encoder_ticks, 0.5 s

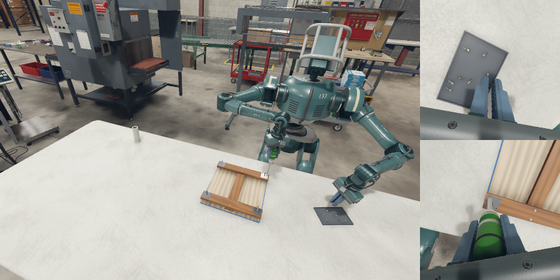R joints 89 38 -90 118 89 -90 50, 379 -114 953, 1 0 -100, 49 -87 0, 31. L joints 55 45 -62 95 76 -86 -11, 470 201 842, -2 -21 -98, -81 -57 14, 7. Torso joints 389. Base. Camera 1263 -159 1595, -78 -26 -56, -34 94 4
3063,2486,1028,3395,3060,1023,2622,31,2671,2562,1340,3130,2908,1072,1922,7,389,0,0,2048

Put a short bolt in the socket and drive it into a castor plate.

3063,2486,1029,3396,3061,1023,2622,0,2707,2544,1265,3107,2819,1033,1665,9,389,0,0,2048
